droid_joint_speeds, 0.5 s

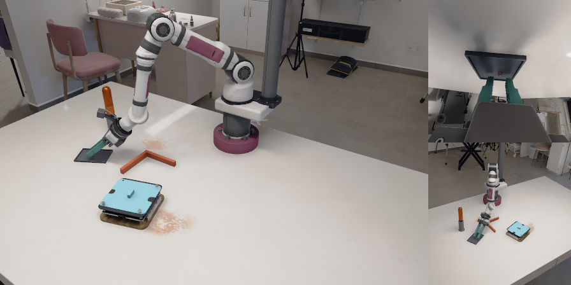R joints 36 52 114 -157 45 -22, 365 -371 788, 34 -69 -64, 90 45 0, 21. Camera 973 529 1455, -71 -46 -53, -54 84 0

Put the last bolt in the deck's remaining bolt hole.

[0.00, 0.06, -0.03, -0.03, 0.03, 0.02, 0.84]
